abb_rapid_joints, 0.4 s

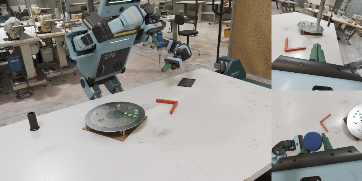R joints 138 10 -78 94 -102 101 -98, 530 17 333, 50 0 -87, 0 -100 0, 34. L joints 85 45 -60 100 -51 48 -66, 518 60 160, 0 -97 -26, -100 0 -1, 2. Torso joints 356. Base. Camera 1489 -1026 645, -69 60 -39, 67 74 -6
T_ROB_R: MoveAbsJ [138.2,9.6,-77.7,93.7,-101.6,100.8,-98.1], vmax, fine, tool0;
T_ROB_R: g_MoveTo 34.0;
T_ROB_L: MoveAbsJ [85.1,44.6,-60.3,99.6,-50.9,47.8,-66.2], vmax, fine, tool0;
T_ROB_L: g_MoveTo 1.7;
Set_torso [355.5];
Set_base [0.0,0.0,0.0];

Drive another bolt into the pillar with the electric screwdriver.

T_ROB_R: MoveAbsJ [137.8,5.1,-78.9,91.1,-102.9,100.0,-96.2], vmax, fine, tool0;
T_ROB_R: g_MoveTo 0.0;
T_ROB_L: MoveAbsJ [85.2,44.6,-60.4,99.6,-51.0,47.8,-66.1], vmax, fine, tool0;
T_ROB_L: g_MoveTo 0.0;
Set_base [-0.1,0.1,0.0];
